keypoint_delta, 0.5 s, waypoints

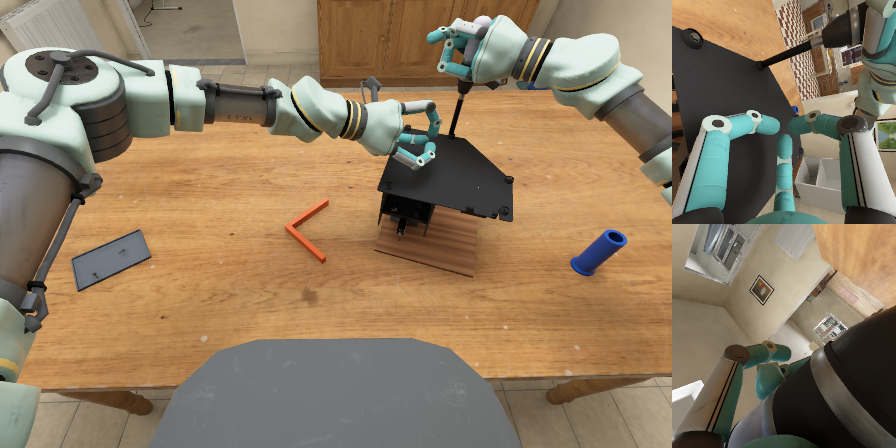R 161 219 591, -83 2 56, -55 16 -82, 2, tips 0 0 136, -5 -3 83, 14 -16 80. L 173 348 479, 91 36 18, 33 -92 20, 13, tips 0 14 133, 12 -7 133, -13 -7 133. Base. Camera 596, 0 77 63, 100 0 0

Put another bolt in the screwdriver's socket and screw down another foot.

R451458449485496481486498470t500500500i514521440m464518440 L382511482488540494472542496t500500500i500500500m500500500 B500500500
